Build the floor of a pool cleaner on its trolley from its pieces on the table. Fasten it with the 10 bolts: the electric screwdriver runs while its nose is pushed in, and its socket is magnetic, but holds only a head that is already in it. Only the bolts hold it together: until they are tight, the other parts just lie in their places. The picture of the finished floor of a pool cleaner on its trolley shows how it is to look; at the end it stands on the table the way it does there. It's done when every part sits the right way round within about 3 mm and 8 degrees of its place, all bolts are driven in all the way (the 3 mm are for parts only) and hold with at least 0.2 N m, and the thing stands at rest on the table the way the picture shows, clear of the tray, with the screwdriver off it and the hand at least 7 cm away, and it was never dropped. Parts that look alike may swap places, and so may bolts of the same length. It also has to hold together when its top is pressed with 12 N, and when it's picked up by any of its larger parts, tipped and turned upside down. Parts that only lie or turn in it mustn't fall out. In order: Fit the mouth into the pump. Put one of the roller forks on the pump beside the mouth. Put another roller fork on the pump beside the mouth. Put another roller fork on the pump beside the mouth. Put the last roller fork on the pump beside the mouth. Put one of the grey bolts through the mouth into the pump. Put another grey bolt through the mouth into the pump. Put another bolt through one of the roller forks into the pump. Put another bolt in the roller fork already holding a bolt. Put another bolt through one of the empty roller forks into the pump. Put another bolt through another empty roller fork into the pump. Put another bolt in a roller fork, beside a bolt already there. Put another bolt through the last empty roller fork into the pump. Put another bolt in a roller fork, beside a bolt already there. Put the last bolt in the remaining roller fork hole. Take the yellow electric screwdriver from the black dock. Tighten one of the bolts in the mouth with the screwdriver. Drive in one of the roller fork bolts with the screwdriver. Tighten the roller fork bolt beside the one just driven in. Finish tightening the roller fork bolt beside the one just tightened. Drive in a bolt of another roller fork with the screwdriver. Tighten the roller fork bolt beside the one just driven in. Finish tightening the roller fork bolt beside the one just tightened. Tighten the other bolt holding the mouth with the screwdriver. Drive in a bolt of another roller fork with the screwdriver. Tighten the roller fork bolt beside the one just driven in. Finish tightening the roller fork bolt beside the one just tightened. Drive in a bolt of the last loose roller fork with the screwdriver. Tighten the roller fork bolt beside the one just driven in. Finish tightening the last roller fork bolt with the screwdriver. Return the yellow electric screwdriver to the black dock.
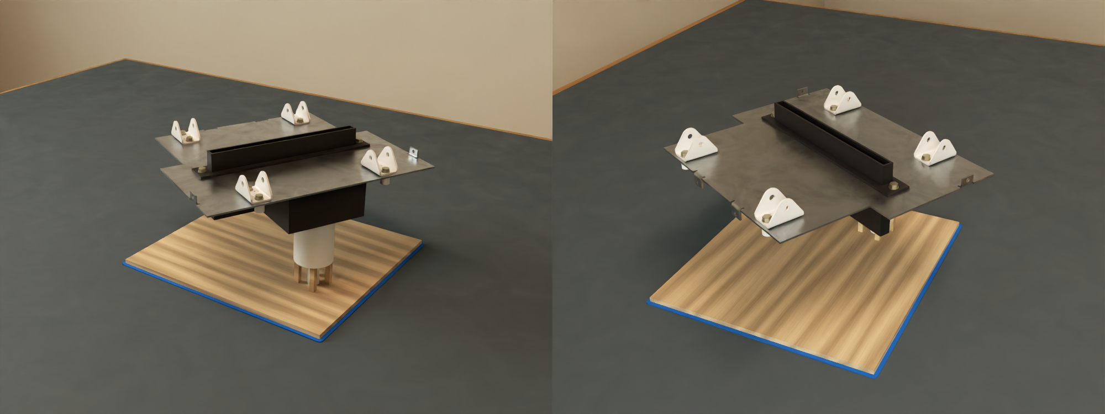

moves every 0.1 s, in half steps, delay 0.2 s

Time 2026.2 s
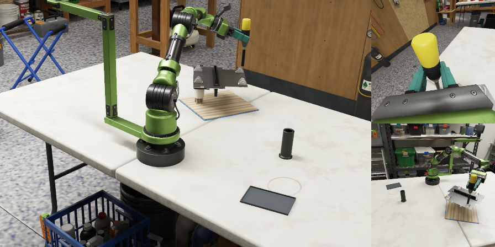C526 R577648770591540499499500400034e507613695

R501512498
R500508500
R498506499
R498506499
R498510499
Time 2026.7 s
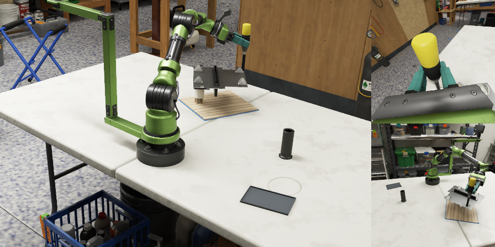C526 R577651770592540499499500400034e508613696

R498512499
R498514499
R500514500
R500514500
R500512500
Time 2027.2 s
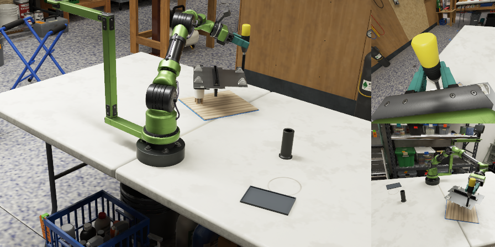C526 R577652770592540500499500400034e507613696

hold
hold
hold
hold
hold
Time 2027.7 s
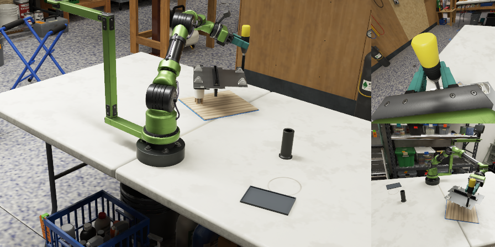C526 R577653770592540500500500400034e507613696

hold
hold
R500510500
hold
R500512500
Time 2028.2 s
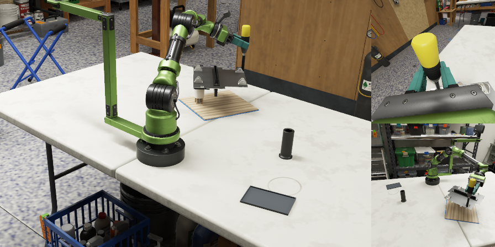C526 R577653770592540500500500400034e507613696

hold
R501512498
R501514498
hold
R500514500
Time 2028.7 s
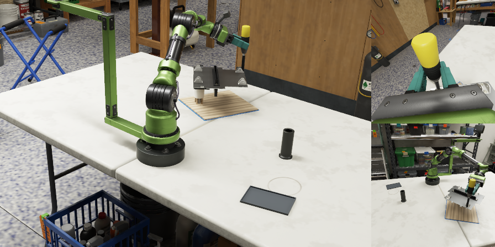C526 R577654770592540500500500400034e507613696

hold
hold
hold
hold
R501512498
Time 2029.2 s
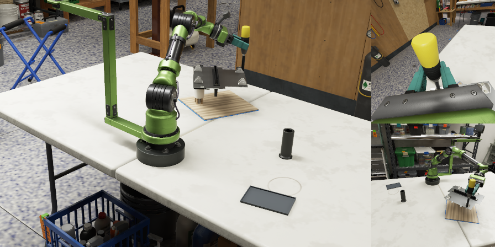C526 R577654770592540500500500400034e507613696

hold
hold
hold
hold
hold
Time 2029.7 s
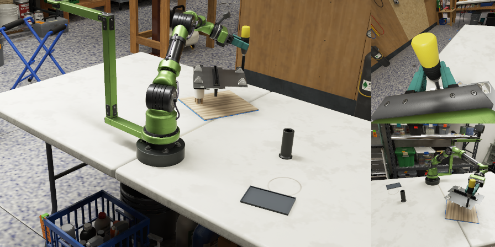C526 R577654770592540500500500400034e507614696

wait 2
R501510498
R501496498
R501478498
R501456498
R499434494
